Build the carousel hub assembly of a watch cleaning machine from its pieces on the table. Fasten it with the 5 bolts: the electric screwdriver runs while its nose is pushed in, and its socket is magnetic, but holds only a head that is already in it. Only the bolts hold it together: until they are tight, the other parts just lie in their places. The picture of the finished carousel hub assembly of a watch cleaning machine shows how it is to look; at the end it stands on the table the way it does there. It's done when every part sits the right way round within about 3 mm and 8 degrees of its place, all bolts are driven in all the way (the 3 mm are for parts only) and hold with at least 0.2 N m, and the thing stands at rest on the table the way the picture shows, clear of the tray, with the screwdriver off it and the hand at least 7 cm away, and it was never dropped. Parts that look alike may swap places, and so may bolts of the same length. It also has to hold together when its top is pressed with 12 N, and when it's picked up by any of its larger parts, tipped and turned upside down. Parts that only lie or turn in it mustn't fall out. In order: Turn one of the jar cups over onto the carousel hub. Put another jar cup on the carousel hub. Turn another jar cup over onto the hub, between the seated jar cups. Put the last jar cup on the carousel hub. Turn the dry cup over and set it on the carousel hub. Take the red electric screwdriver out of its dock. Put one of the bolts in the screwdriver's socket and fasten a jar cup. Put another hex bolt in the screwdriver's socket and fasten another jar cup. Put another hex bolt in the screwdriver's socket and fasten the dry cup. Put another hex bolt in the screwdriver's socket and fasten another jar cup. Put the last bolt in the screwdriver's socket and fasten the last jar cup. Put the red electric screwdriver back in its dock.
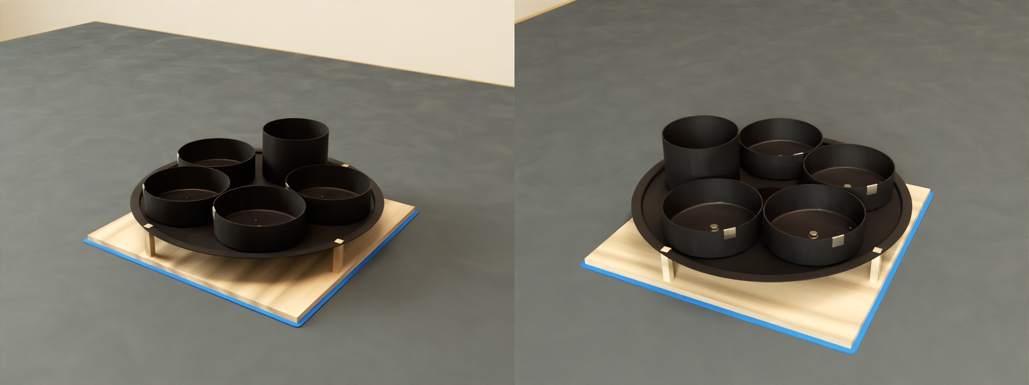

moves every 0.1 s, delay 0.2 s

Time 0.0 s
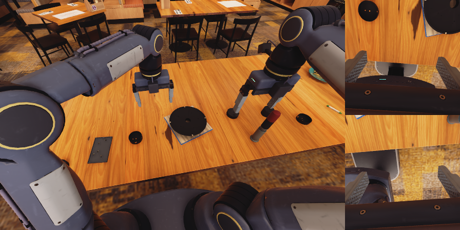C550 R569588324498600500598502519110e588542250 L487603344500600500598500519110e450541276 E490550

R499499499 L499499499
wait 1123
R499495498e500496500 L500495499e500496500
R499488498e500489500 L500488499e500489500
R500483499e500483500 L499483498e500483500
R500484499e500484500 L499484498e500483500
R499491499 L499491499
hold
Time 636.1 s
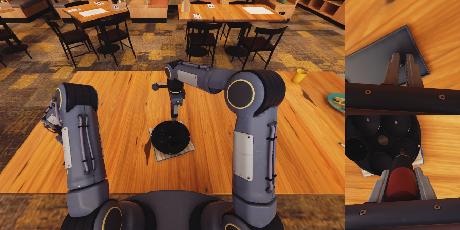C550 R506639367499600500482500598037e548554305 L377683339500600500561500579009e435576320 E500550

R502502498 L500501500501500500491
hold
R502503499
R501503500
R500502500
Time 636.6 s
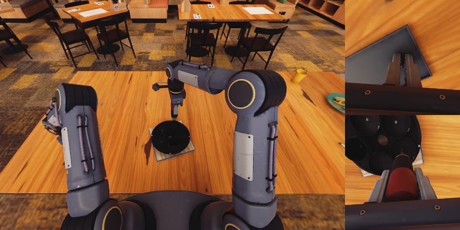C550 R507639367498600500482500598037e548554305 L377684339500600501561499579001e434576320 E500550

R500502499
L501500500500500500500
R501502498
R502502498
hold
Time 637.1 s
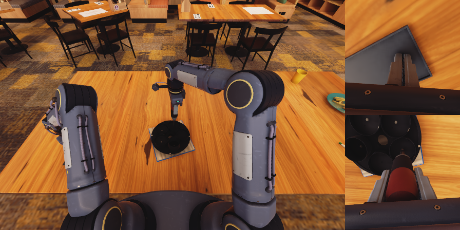C550 R506639367499600500481500598037e547554305 L377684339500600501561499579002e434577320 E500550

hold
R501502499
hold
R501503499
hold
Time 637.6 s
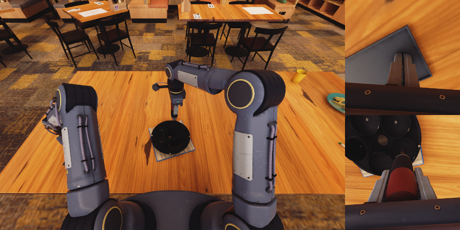C550 R506639367499600500482500598037e548554305 L377684339500600501561499579002e434577320 E500550

hold
R502503498
hold
R501503498
R501503499
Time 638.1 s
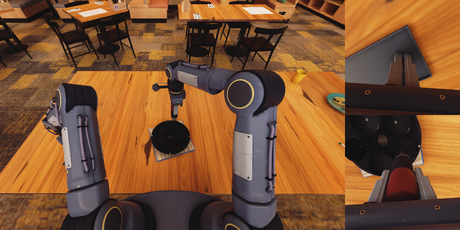C550 R507639367498600500482500598037e548554305 L377684339500600501561499579002e434577320 E500550

R501504499
hold
hold
hold
hold
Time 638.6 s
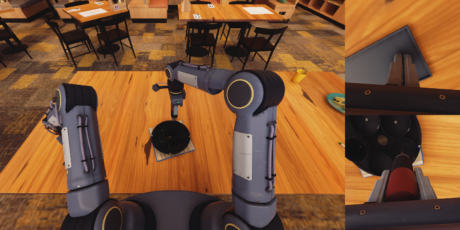C550 R506640367498600500482500598037e548554306 L377684339500600501561499579002e434577320 E500550

hold
hold
hold
hold
hold
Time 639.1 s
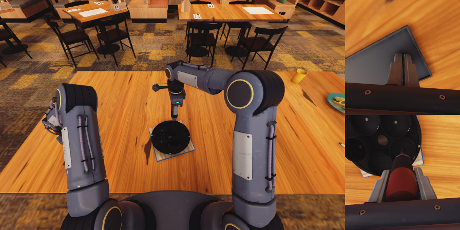C550 R506640367499600500482500598037e548554306 L377684339500600501561499579002e434577320 E500550

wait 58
L501498500
L501496500
L501492499
L501488498
L502485499
R501502498 L507484499498499498500
R501501498 L514483499496496495500
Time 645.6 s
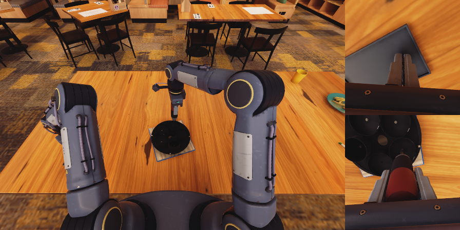C550 R506640367499600500482500598037e548554306 L377681339500600501561499579002e435574318 E500550

R501498498 L522484497494493492500
R501494498 L532486495493491488500e508499501
R501489498 L541487494491489484500
R501478498 L549488494489486480500
R500469499 L555488494489485478500
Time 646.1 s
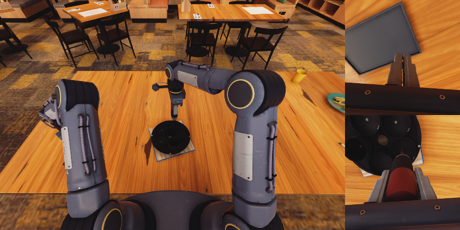C550 R506639367499600500482500598037e548553304 L388673338515599493552498585002e439571318 E500550

R500462499 L558487494489484476500e499501501
R498460497 L558486494491484475500
R493462494 L557487495493484475500
R486467490 L557487496494483474500e494499498
R479473485 L555487498495483474500
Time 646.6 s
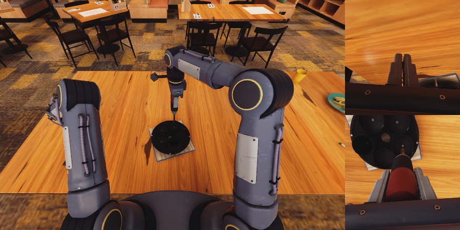C550 R506622366499600500481500598037e548550300 L416667336556582486526498597002e438570317 E500550

R473479480 L555487498497484474500
R468486477 L553487498499484475500e492501498
R464490474 L552487499500485476500
R462492473 L548489500501486478500
R462491473 L542490500501489482500
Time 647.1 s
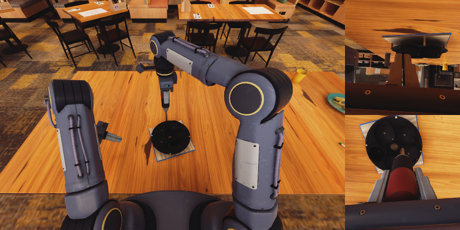C550 R490611356499600500481500598037e542548296 L447660336589544506494499600002e435570316 E500550

R463490473 L534493500501492488500e502503503
R464491474 L526495500501494492500
R466494476 L517497499
R471496480 L509499499
R479498484 L504499500500500500500
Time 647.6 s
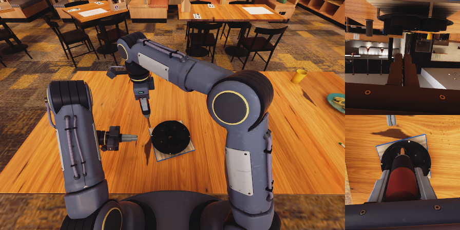C550 R471607342499600500481500598037e531548292 L463656337595524519480500598002e435570316 E500550

R486498487
R493500491
R497500495
hold
hold
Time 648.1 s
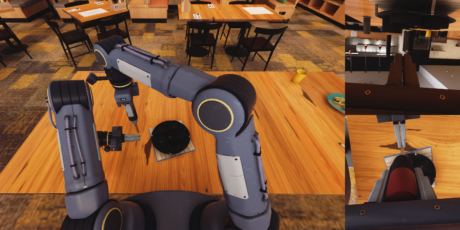C550 R463608337499600499481500598037e527549291 L464656337595524519480500598002e436570316 E500550

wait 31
R502501499
R502504498
R503508498
R503511499
R503511499
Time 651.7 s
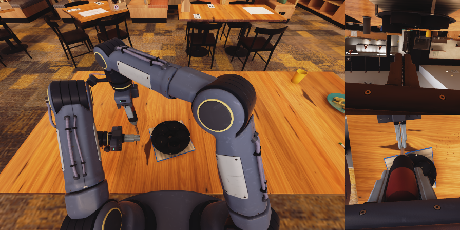C550 R464609337499600499481500598037e528549291 L463656337595524519480500598002e436570316 E500550

R502507498
R501503498
R501502499
R501503499
R501504499
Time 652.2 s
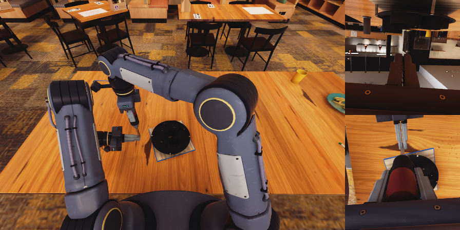C550 R464614337499600499481500598037e528549291 L463656337595524519480500598002e436570316 E500550

R502504499
R502505499
hold
R502503499
hold
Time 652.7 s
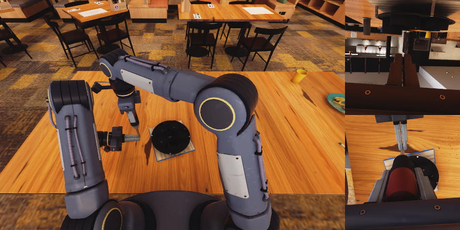C550 R464616337498600499481500598037e529549292 L464657337595525519480500598002e436570316 E500550

L501497499
hold
hold
R501500498
R501499498
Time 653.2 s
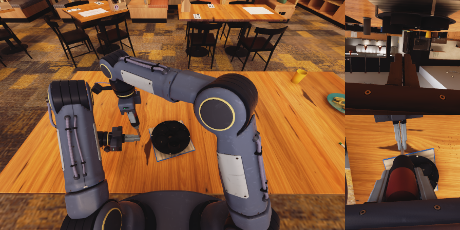C550 R464616337499600500481500598037e528549292 L464657337595525519480500598002e436570316 E500550

R501498498
R500498498
hold
hold
hold
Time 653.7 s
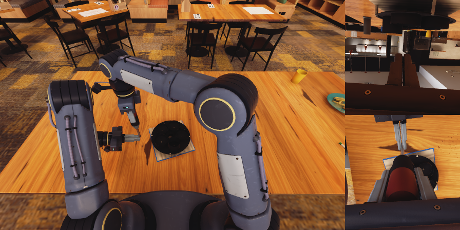C550 R464616337499600500481500598037e528549291 L464657337595525519480500598002e436570316 E500550

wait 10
L501499499500500500515
L501499499500500500507
hold
hold
R501498500
R502498498 L501499499500500500497
R502497498
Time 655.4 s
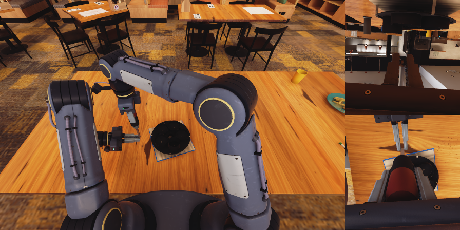C550 R464616337499600500481500598037e528549291 L464657337595525519480500598009e436570316 E500550

R501494498
R501490498
R501484498
R501483498 L501500500500500500506
R501489499
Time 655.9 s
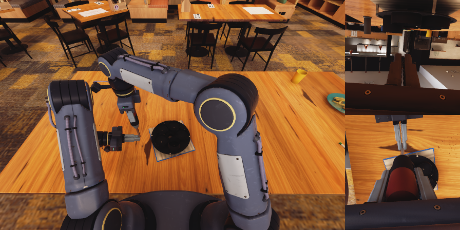C550 R464613336499600500481500598037e529549291 L464656337595524519480500598002e436570316 E500550

hold
hold
hold
hold
hold
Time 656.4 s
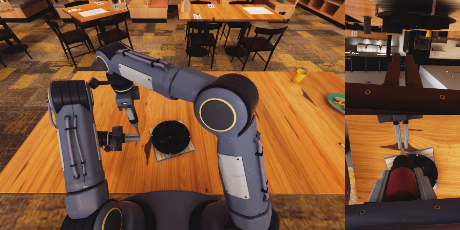C550 R464611336499600499481500598037e528549291 L464657337595524519481501598007e436570316 E500550

hold
hold
hold
hold
hold
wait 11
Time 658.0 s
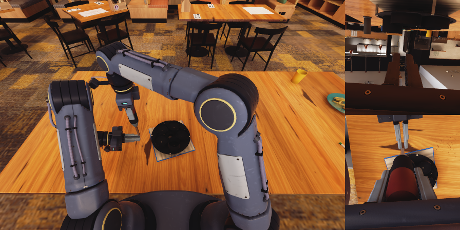C550 R464611336499600499481500598037e528549291 L464657337595524519481501598007e436570316 E500550

hold
hold
hold
hold
hold
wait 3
